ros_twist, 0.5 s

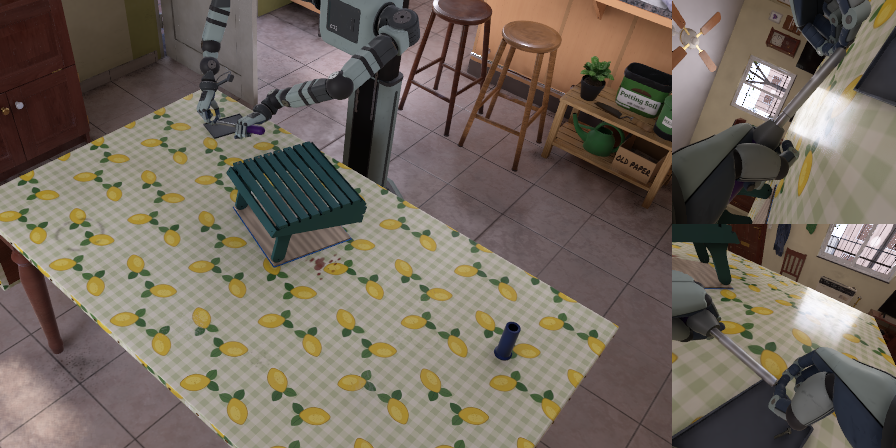R 543 -215 40, -11 47 -88, 99 10 -7, 0, tips 15 34 90, 16 45 91, 6 38 53, -8 36 47. L 557 -70 41, 55 19 -81, -83 15 -53, 0, tips 30 -53 87, 17 -30 59, 4 -29 58, -8 -27 54. Base. Camera 1823 1338 1449, -58 -44 -69, -65 75 7

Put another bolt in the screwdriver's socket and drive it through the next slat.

right_twist: {linear: {x: -0.003, y: 0.000, z: -0.002}, angular: {x: -0.02, y: 0.26, z: 0.08}}
right_gripper: {position: 0.000}
right_thumb: {thumb_x: 0.000, thumb_y: 0.000, thumb_z: 0.000}
right_index: {index_x: 0.000, index_y: 0.000, index_z: 0.000}
right_middle: {middle_x: 0.000, middle_y: 0.000, middle_z: 0.000}
right_ring: {ring_x: 0.000, ring_y: 0.000, ring_z: 0.000}
left_twist: {linear: {x: 0.000, y: 0.000, z: 0.000}, angular: {x: 0.00, y: 0.00, z: 0.00}}
left_gripper: {position: 0.000}
left_thumb: {thumb_x: 0.000, thumb_y: 0.000, thumb_z: 0.000}
left_index: {index_x: 0.000, index_y: 0.000, index_z: 0.000}
left_middle: {middle_x: 0.000, middle_y: 0.000, middle_z: 0.000}
left_ring: {ring_x: 0.000, ring_y: 0.000, ring_z: 0.000}
cmd_vel: {linear: {x: 0.000, y: 0.000}, angular: {z: 0.000}}
